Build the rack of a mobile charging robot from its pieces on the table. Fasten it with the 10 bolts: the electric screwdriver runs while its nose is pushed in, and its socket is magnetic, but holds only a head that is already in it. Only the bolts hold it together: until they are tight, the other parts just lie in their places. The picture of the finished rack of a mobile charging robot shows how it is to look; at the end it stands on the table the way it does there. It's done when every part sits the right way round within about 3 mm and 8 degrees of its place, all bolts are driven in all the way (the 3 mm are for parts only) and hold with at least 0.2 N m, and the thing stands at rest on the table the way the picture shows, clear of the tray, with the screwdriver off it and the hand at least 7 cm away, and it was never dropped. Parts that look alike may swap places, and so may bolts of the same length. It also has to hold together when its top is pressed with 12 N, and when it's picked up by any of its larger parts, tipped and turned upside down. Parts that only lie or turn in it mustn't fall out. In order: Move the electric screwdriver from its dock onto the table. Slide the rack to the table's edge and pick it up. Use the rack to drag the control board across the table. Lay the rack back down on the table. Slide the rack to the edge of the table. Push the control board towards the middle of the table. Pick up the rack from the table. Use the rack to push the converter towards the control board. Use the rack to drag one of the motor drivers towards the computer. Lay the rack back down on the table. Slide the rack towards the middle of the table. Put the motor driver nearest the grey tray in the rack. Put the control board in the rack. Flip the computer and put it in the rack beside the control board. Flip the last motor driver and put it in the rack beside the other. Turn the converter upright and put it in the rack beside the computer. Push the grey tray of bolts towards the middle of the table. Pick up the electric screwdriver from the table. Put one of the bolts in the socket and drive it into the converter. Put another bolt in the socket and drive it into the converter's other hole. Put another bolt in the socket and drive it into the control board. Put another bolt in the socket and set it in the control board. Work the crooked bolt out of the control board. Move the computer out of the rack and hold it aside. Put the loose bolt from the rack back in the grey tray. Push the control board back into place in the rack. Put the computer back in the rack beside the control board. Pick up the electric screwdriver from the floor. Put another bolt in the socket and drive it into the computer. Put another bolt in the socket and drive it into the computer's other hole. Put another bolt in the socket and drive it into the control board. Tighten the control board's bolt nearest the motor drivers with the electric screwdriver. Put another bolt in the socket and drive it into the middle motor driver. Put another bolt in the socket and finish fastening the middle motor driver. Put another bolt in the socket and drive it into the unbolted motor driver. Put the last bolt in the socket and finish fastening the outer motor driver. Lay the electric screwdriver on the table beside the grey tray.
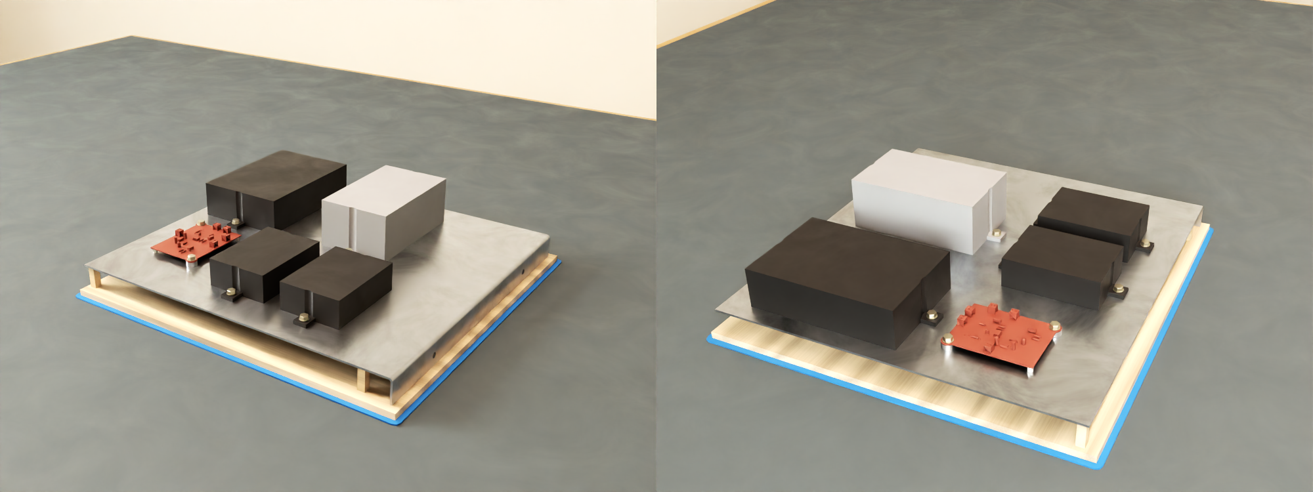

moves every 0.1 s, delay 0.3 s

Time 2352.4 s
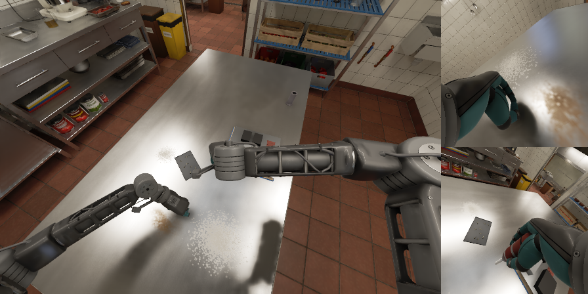C558 R496624310499600495480505598027t514526624i523567625m505568626r489543556e593564279 L458675276502600500408502539000t518461606i519448608m507456564r490458557e372609230 E501558

Lr500500501
hold
hold
hold
hold
Lm500500501
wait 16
Lt501498499
hold
hold
hold
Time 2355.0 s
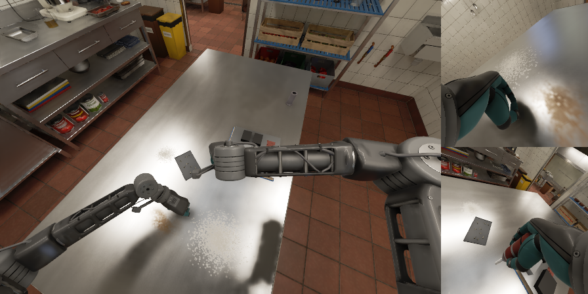C558 R496624310499600495480505598027t514526624i523567625m505568626r489543556e593564279 L458675276502600500408502539000t518460606i519448608m507456566r490458559e373609230 E501558

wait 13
Lt500498499
hold
hold
hold
hold
hold
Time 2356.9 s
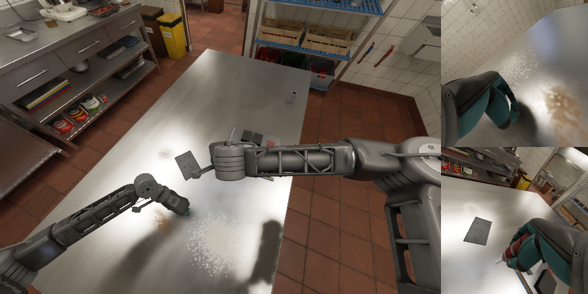C558 R496624310499600495480505598027t514526624i523567625m505568626r489543556e593564279 L458675276502600500408502539000t518461606i519448608m507456566r490458559e373609230 E501558

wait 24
R500505501498500501500 L500499501501502500500
R502516502496499504500 L501498502502505499500
R503522503493498508500 L502498503503509497500
R503521504490497511500 L503499503505513496500
R502515505489497513500 L503500503506515496500
R502510505488497514500 L502501503506516497500
R501506505488497515500 L502503503505513498500
